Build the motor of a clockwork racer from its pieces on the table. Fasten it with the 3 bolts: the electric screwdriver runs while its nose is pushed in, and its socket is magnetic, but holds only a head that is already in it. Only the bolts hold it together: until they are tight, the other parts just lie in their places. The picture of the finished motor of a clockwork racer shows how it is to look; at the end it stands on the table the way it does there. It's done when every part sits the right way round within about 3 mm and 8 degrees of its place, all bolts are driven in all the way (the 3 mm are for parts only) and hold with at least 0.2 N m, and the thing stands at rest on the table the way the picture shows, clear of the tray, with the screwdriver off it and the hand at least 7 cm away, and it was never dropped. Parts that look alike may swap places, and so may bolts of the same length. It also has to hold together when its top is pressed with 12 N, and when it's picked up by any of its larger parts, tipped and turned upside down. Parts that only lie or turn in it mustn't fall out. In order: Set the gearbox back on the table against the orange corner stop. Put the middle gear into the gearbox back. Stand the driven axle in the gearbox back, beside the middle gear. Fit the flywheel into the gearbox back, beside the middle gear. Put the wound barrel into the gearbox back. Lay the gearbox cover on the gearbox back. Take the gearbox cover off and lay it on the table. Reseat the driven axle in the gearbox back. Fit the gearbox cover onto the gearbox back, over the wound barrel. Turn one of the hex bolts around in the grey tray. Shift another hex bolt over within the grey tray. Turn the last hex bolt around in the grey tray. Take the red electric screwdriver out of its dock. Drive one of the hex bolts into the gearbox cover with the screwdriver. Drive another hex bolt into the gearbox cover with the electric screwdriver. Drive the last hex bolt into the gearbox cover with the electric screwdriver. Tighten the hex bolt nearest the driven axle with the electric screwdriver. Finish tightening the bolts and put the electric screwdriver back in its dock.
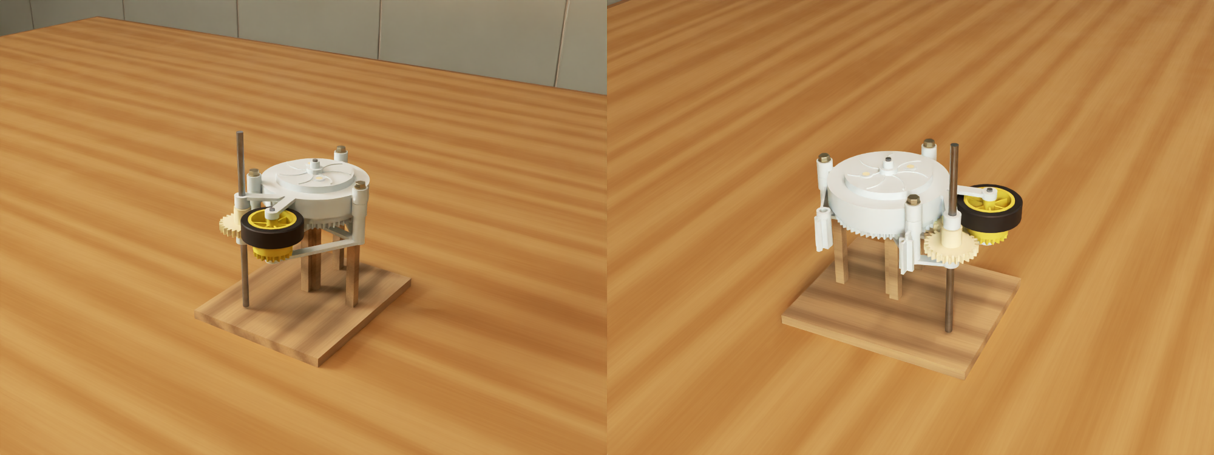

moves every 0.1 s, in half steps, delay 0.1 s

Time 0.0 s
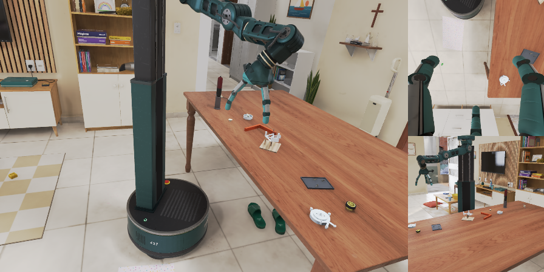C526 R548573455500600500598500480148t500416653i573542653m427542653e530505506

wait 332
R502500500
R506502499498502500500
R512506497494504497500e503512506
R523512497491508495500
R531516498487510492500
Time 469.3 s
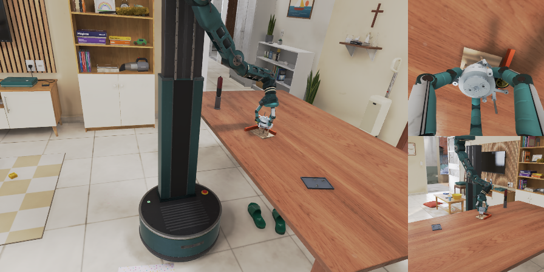C526 R600635589500600499473501596061t500461653i534519653m466520652e541552579

R500500500
R500500500500504500500t500498500i502501500m499501500
R500500500500506500500
Rm498501500
R500500500500502500500t500498500i502501500m498501500
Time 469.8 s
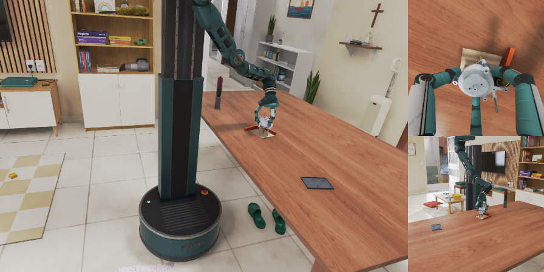C526 R600636589500600499478501597067t500458653i536521653m464521652e542551580

R500500500500502500500t500498500m498501500
Rt500497500i503502500m497502500
Rt500497500
hold
Rt500498500i502501500m498501500
R500498498t500498500i502501500m498501500
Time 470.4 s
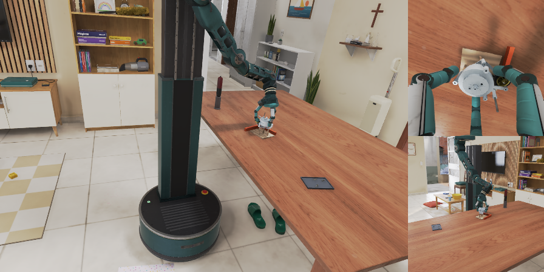C526 R600636589500600499479501598075t500454653i540523653m460523652e542551580

Rm498501500
hold
hold
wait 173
R498492500500502500500t500497500i503501500m498501500
R498480500502502502500
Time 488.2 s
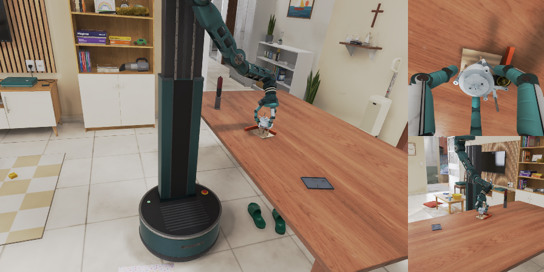C526 R600635588500600499479501598079t500452653i541524653m459524652e542551580

R500476500502502504500t500498500
R502480500501504508500
R502486500501504510500
R502488498501504510500
R502490498501504510500
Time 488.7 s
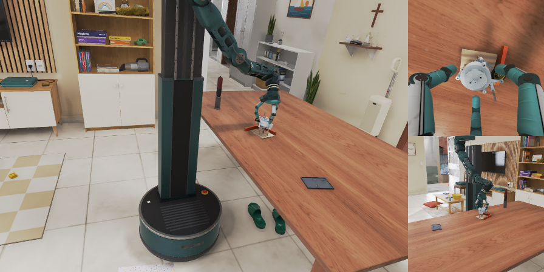C526 R600630589494600501482498598083t500450653i543525653m457525652e544550579

R502492500501504508500
R500494500501502506500
hold
R500498500
hold
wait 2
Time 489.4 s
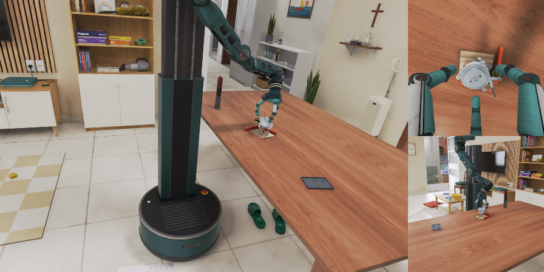C526 R600629588488599502485496599083t500450653i543525653m457525652e548546580

R500508500e500506500
R500520500e500518500
R500526500e500528500
R500522500e498526500
hold
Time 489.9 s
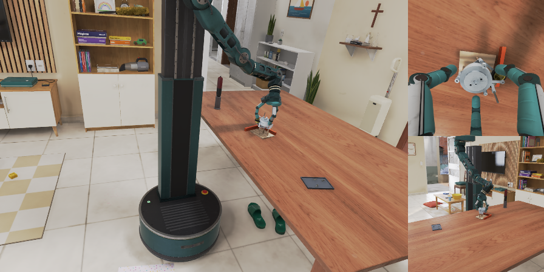C526 R600633588488599502485496599083t500450653i543525653m457525652e548549580

hold
hold
hold
hold
hold
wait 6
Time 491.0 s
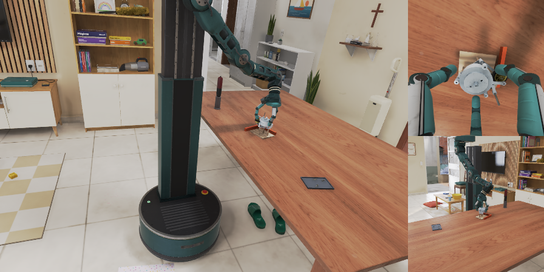C526 R600634588488599502485496599083t500450653i543525653m457525652e548551580

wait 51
Rt500501500i499499500m501499500
Rt500502500i498499500m502499500
Rt500507499i491495498m509495499
Rt500514498i483490496m517490497
Rt500519496i477487494m523487494
Rt500499501i502501501m497501501
Ri506503502m494504502
Rt500494502i507504502m493504502
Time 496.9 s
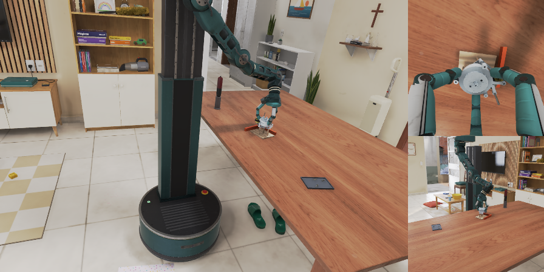C526 R600634588488599502485496599061t500460651i534519651m467519651e548551580

hold
Rt500499500i501500500m499500500
Rt500502499i499499499m502499499
Rt500508499i493496499m507496499
Rt500511500i490494500m510494500
Rt500504499i495497499m505497499
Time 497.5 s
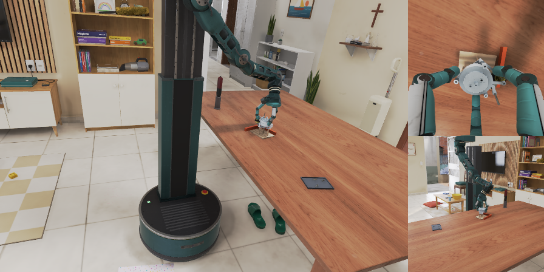C526 R600634588488599502485496599070t500457652i538522652m463522652e548551580

Rt500509498i488493497m512493497
Rt500515495i480488493m520488493
Rt500518495i478487492m522487492
hold
hold
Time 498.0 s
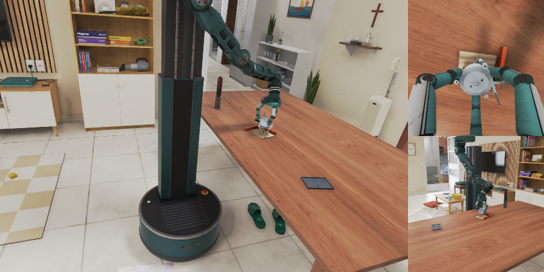C526 R600634588488599502485496599060t500462652i534519652m467519652e548551580

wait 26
Rt500516495m521487492
hold
hold
hold
hold
Rm521487492
Rm521487492
Rm521487492
Rm521487492
Rm521487492
Rm521487492
R500500500498500498500m521487492
R500500500498498498500m521487492
R500500500498498498500m521487492
R500498500498498498500m521487492
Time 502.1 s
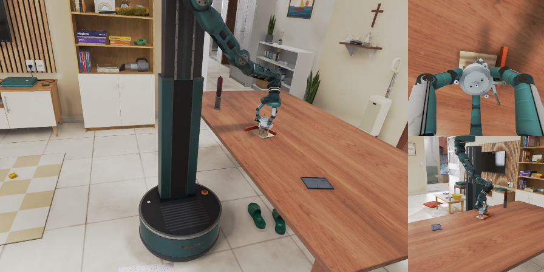C526 R600634588489599501484497599060t500462652i534519652m467519652e548551580

R500498500500498498500m521487492
R498500500500498498500m521487492
R498500500498498498500m521487492
R500498500498498498500m521487492
R500498500500498498500m521487492
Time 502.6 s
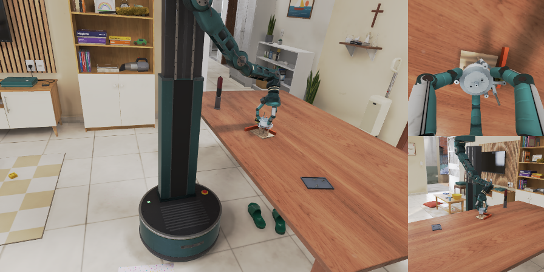C526 R600633588491600500482499598060t500462652i534519652m467519652e546553580

R498500500500498498500m521487492
R498500500498498498500m521487492
R498500500498496498500m521487492
R500498502m521487492
R500498502500498498500m521487492
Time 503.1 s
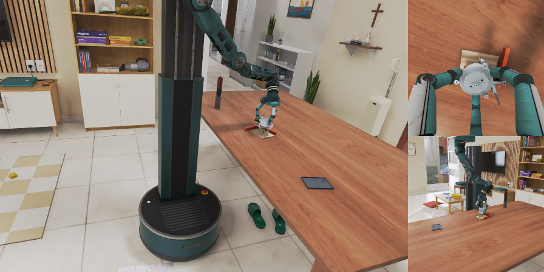C526 R600633588493600499480500598060t500462652i534519652m467519652e544555580

R500498500498498498500m521487492
R500500500498498498500m521487492
R500498500m521487492
R500496500500498498500m521487492
R500492500m521487492
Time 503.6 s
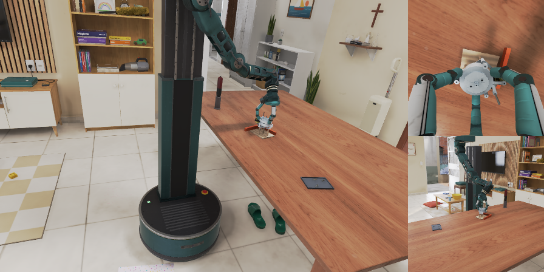C526 R600633589495600498478501598060t500462652i534519652m467519652e542556580

R500492500m521487492
R500492500m521487492
Rm521487492
Rm521487492
Rm521487492
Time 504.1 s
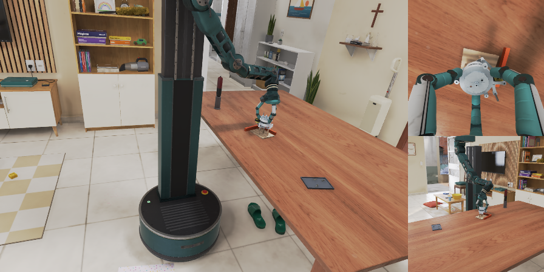C526 R600631589495600498477501597060t500462652i534519652m467519652e541557579

Rm521487492
Ri479487492m521487492
Rm521487492
Rm521487492
Rm521487491
Rm521487491
Rm521487492
Rm521487492
Rm521487492
Rm521487492
Ri479487492m520487492
Ri479487492m520487492
Ri479487492m520487492
Ri479487492m520487492
Ri479487492m520487492
